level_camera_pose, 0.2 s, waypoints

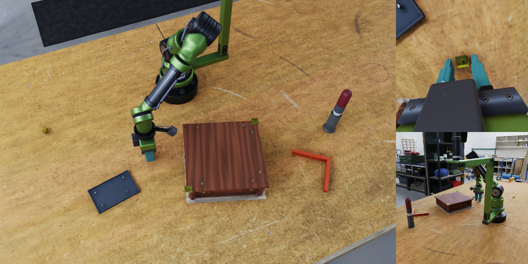R -161 1073 673, 0 100 0, -22 0 98, 34. Camera 1097, 1 81 58, 100 -1 0
R460768418500600500478500598034

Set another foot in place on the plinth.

R460769418500600500478500598034
